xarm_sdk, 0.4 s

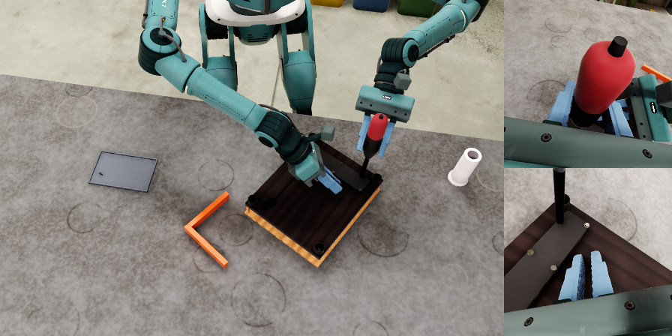R 606 107 830, 31 66 -68, 93 -6 36, 11. L 597 168 954, 78 -37 -51, -43 -90 -1, 34. Base. Camera 1181 -144 1830, -54 6 -84, 10 100 0
right.set_servo_cartesian([606.3, 107.1, 829.6, 151.9, -39.2, 105.1])
right.set_gripper_position(82)
left.set_servo_cartesian([597.4, 167.5, 954.3, -179.2, -59.1, -26.3])
left.set_gripper_position(261)
base.move(0.0, 0.0, 0.0)

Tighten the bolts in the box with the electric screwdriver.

right.set_servo_cartesian([606.4, 107.1, 823.7, 152.3, -38.8, 104.8])
right.set_gripper_position(85)
left.set_servo_cartesian([622.9, 161.8, 983.3, -179.8, -58.7, -25.8])
left.set_gripper_position(77)
base.move(-0.1, 0.0, 0.0)
